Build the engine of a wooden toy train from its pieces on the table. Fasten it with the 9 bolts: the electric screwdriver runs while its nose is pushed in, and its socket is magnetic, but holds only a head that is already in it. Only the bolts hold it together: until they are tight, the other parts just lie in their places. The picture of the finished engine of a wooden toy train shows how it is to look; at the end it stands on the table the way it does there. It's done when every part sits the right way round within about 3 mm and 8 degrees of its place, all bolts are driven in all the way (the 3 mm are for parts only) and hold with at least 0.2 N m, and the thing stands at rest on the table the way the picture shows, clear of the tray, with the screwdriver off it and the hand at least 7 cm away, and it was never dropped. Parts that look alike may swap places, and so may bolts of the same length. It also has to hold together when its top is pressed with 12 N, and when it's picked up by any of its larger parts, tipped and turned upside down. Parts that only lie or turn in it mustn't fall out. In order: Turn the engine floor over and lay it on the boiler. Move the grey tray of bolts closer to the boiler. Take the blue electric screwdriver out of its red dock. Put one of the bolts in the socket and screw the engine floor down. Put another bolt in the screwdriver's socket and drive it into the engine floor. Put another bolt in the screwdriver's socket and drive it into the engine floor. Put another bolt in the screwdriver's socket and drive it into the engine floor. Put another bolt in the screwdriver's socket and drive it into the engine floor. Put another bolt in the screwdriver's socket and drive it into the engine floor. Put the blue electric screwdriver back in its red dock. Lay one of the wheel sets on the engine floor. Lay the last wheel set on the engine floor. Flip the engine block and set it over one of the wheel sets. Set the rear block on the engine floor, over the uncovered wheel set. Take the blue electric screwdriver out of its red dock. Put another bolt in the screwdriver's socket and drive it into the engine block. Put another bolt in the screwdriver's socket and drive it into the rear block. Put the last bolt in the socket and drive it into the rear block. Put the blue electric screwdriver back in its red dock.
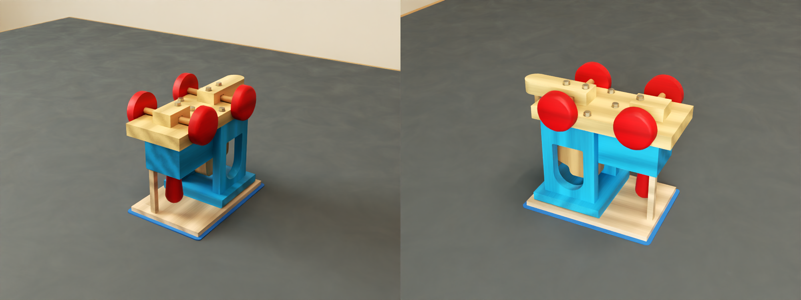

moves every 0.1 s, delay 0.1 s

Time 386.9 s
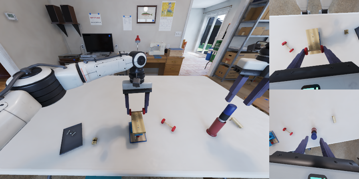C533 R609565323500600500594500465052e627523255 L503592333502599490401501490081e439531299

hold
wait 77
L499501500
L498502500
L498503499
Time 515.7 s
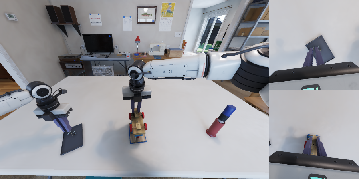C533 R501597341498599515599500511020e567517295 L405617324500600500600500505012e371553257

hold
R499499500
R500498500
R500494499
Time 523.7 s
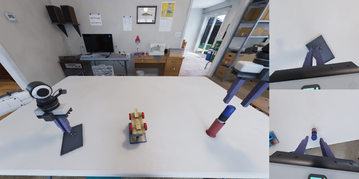C533 R609569324499600499594500465052e627518252 L405618324500600500600500505012e371553257

R500525499
R500531499
R499533499
R499532499
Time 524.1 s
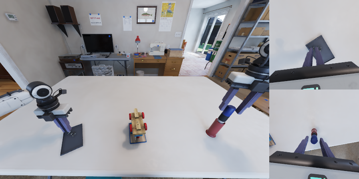C533 R609582323500600499594500465052e629523251 L405618324500600500600500505012e371553257

R500528499
R501522500
R501517500e500502499
R501511501
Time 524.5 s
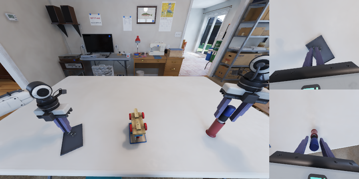C533 R609592323499600499594500465052e630525251 L405617324500600500600500505012e371553257

hold
R500501500
R499500500500500500460
R499500500500500500460
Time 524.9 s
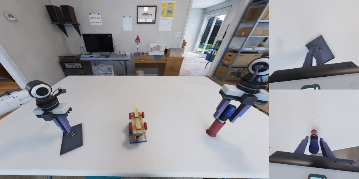C533 R609592324499600499594500465052e629525251 L405616324500600500600500505012e371553257

R500500500500500500460
hold
hold
R500500500500500500465
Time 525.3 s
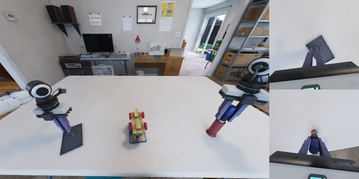C533 R609592324499600499594500465030e630525251 L405617324500600500600500505012e371553257

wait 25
R500498500 L500501501
R500495500 L499503503
R500487500 L498506505500499501500
R500478500 L498509507
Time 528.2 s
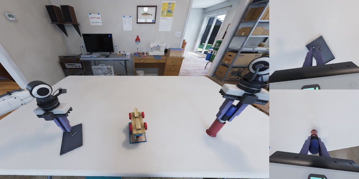C533 R609590323499600499594500465030e629525251 L405618325500600500600500505012e371553258

R499468501 L498510507500499500500
R499461501 L499509505
R499457501 L500508502
R499456502 L500507500
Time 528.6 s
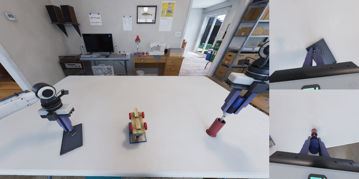C533 R609574324499600500594501465030e628520252 L405622327500600499600500506012e372555260

R495460500500498500500e492482505 L500505499
R488467498500496500500 L500504500
R477477494500493499500 L500502500
R464487490500489500500
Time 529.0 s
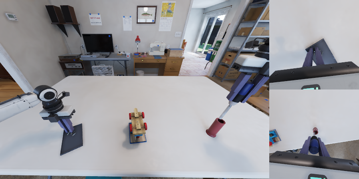C533 R603560323500600500596500471030e625514253 L405624327500600499600500506012e372555260

R456493489500486500500
R453495490499486500500
R452495491499486500500e490488509
R452494490500486501500
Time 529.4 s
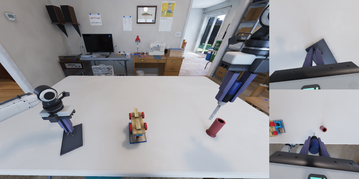C533 R583558318501600499600499492030e621510257 L405624327500600499600500506012e372555260

R452493489500486501500
R452494489500486501500
R451494489500485501500e482485513
R452494489500485501500
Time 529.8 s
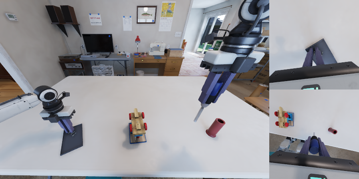C533 R562556313500600500599500514030e615505262 L405624327500600500600500506012e372555260

R452494490500486500500
R452495491500486500500
R451495491499486501500e472487515
R452494491500486501500
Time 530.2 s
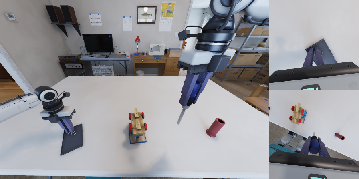C533 R541554309501600499594500535030e603499269 L405624327500600500600500506012e372555260

R453493490500486501500
R453494489500485501500
R452495489500486500500
R451494489500486500500e462489511
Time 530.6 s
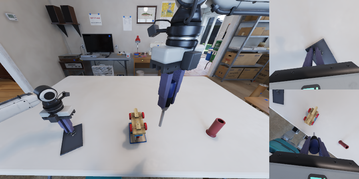C533 R517551304501600499582500557030e588494276 L405624327500600500600500506012e372555260

R451493489500486501500
R453492490500486501500
R461494492500488501500
R471496494500491501500
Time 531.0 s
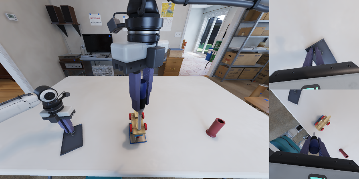C533 R500548300501600499571500571030e571492280 L405625327500600500600500506012e373555260

R484498497
hold
R500498500501499500500
hold
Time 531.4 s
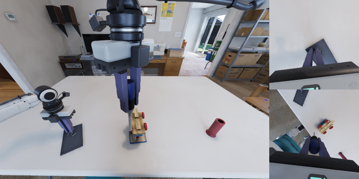C533 R495548299500600499567500574030e568492280 L405624327500600500600500506012e372555260

R500499500500500500500
L500500500500500500488
hold
hold
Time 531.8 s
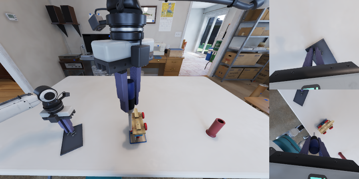C533 R495548299500600499567500574030e568492280 L405624327500600500600500506012e372555260

hold
hold
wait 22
L500499500
L500497500
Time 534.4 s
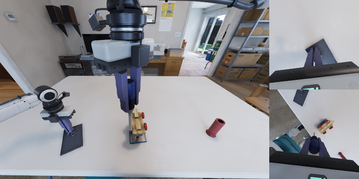C533 R495548299500600499567500574030e568492280 L405624327500600500600500506006e372555260

L500495499
L502494496
L504495493
L507497488
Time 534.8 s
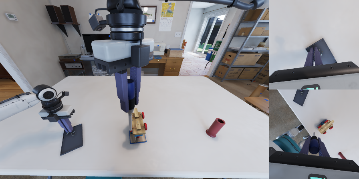C533 R495548299500600499567500574030e568492280 L405622326500600500600500506006e372555259

L510499484
L510500483
L510500484
L509501485
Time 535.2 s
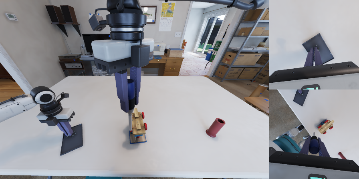C533 R495548299500600499567500574030e568492280 L409622320499600500600501506006e370554255

L507502487
L504504492
L502505497
L501505500
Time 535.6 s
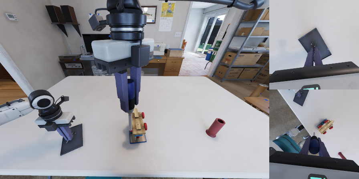C533 R495548299500600499567500574030e568492280 L412623315500600500600500506006e369554254

L500504500
hold
hold
hold
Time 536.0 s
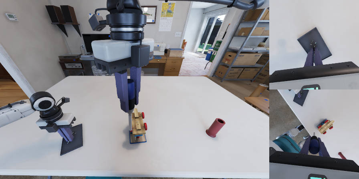C533 R495548299500600499567500574030e568492280 L412624315500600500600500506006e369555254

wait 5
L500500500500500500514
L500500500500500500509
hold
hold
hold
hold
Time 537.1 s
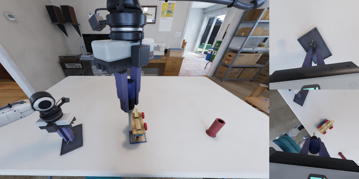C533 R495548299500600499567500574030e568492280 L412624315500600499600500506015e369555254

L500499500
L500498500
L500495499500501500500
L500492497500503500500
L499489492500507500495
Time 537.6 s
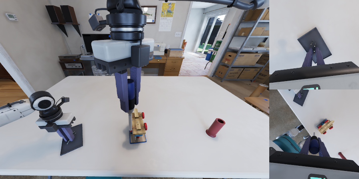C533 R495548299500600499567500574030e568492280 L412623315500600499600500505015e369554253

L498487485500512500500
L498488482500513500500
L499491484500510500500
L500494489500506500500
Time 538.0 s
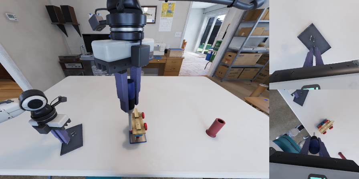C533 R495548299500600499567500574030e568492280 L411618309499600500599501489010e366551248

hold
L500500498
hold
hold
hold
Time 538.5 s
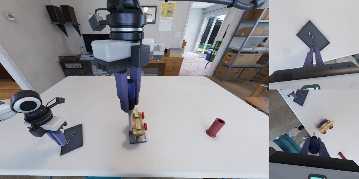C533 R495548299500600499567500574030e568492280 L411617306499600500599501485010e366551247

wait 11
L500502501
L501504503
L501508505
L501510506
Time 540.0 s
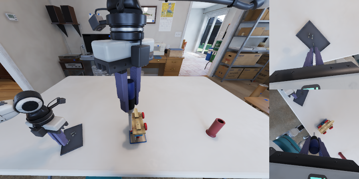C533 R495548299500600499567500574030e568492280 L411619308499600500599501485010e366551248

L501509505500499500500
L501508504
L501508502
L500508501
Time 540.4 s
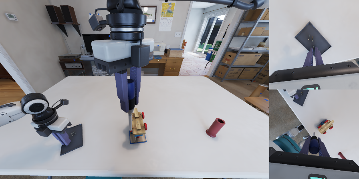C533 R495548299500600499567500574030e568492280 L412623309499600500599500486010e367553249

L499506500
L500503500
L500501500
L500501500
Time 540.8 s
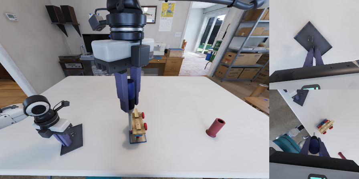C533 R495548299500600499567500574030e568492280 L412624309499600500599501486010e367553249

L500501500500500500490
hold
hold
hold
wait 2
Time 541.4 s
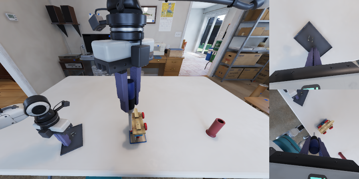C533 R495548299500600499567500574030e568492280 L412625309499600500599501486002e367553249

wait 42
R500499500500501500500 L500500500
R500499500500503500500 L500498500
R500499500500507500500 L500495500
R500499500500514500500 L499490502
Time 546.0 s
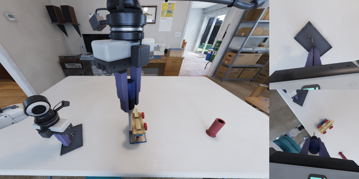C533 R495548299500600499570500571030e568491280 L412624309499600500599500486002e367553249

R500499500500522500500 L499485504500499499500
R500499499500528500500e499490491 L500482508499495498500
R500499499500531500500 L501482512499489497500
R500499500500532500500 L503484515499482495500
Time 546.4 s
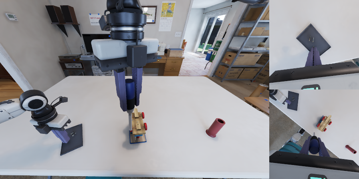C533 R495548299500600499591500542030e567488277 L412617312502600499600498492002e368552251

R500499500500532500500 L503485517499475493500
R500499500500532500500 L503485517498470491500e502495505
R500499500500531500500 L504484517497468490500
R500499500501527500500 L504485517496468490500
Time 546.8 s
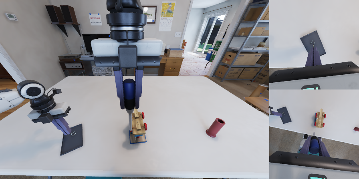C533 R496548300500600499600500495030e566484273 L413611319514599499594487531002e369552254

R500500500500522500500e496495490 L503485518494469491500
R500499500500514500500 L503484518493469491500e504499510
R500498500500507500500 L505486516492469490500
R500498500500503500500 L508488513491469490500
